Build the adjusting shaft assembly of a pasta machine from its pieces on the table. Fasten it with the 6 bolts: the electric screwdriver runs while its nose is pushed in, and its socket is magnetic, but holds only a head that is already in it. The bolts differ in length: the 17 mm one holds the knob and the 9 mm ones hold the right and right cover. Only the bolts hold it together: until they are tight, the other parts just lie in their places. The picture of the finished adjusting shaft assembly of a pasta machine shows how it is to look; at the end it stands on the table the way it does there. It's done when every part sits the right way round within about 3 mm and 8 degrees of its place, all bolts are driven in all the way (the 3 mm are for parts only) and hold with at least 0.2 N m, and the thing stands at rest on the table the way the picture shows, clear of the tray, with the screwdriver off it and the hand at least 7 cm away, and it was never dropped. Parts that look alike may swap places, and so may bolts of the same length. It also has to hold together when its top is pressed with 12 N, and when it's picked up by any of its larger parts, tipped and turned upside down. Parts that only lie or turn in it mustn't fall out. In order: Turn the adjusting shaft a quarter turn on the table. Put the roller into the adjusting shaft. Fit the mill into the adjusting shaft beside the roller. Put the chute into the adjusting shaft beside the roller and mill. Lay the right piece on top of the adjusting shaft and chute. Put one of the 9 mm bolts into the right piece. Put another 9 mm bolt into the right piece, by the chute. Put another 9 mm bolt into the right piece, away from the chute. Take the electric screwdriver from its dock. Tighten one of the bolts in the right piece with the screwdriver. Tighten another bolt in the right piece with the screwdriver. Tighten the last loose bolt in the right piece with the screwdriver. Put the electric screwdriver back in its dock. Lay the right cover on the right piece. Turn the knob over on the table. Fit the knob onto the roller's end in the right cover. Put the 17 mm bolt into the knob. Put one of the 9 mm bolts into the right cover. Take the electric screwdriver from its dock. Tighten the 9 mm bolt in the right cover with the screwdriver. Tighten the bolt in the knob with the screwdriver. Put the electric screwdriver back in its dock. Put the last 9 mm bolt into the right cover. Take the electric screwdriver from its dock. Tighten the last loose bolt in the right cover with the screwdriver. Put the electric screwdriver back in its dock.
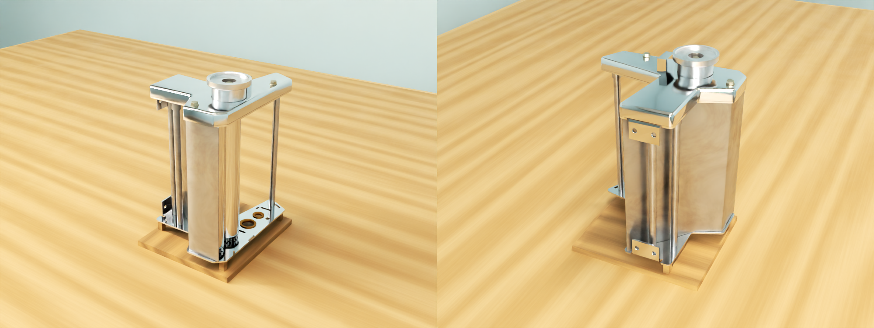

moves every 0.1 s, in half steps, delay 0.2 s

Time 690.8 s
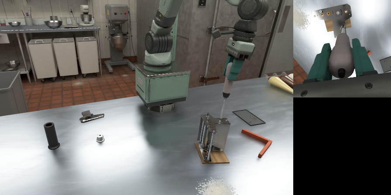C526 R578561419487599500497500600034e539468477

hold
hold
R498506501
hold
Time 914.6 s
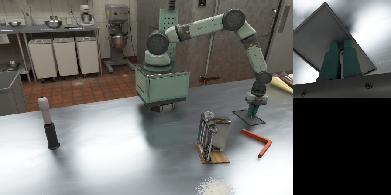C526 R651642486499600500598501481011e604518501

R500504500
R500504500
R500500500
hold
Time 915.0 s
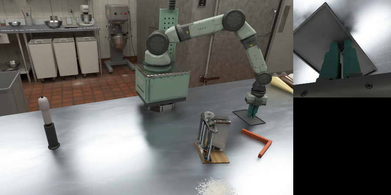C526 R650642486499600500598501481011e604518501

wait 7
R499500498
hold
hold
R500498500
hold
hold
hold
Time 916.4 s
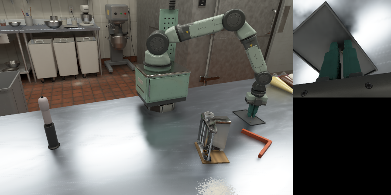C526 R650642486499600500598501481011e604518501

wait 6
R500500500500500500489
hold
hold
hold
hold
hold
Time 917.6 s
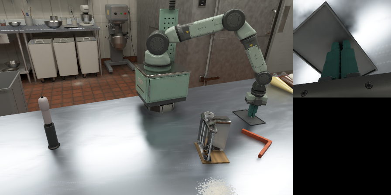C526 R650642486499600500598501481006e604518501

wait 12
R498500501
R496500501
R496500501
R496500501500500500514
R498500501500500500505
hold
hold
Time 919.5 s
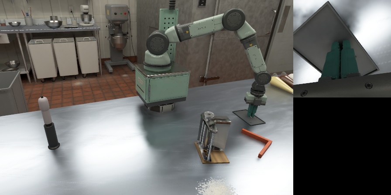C526 R649642486499600500598501481006e604518501

hold
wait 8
R501502504
R502502509500500500489
R502500509
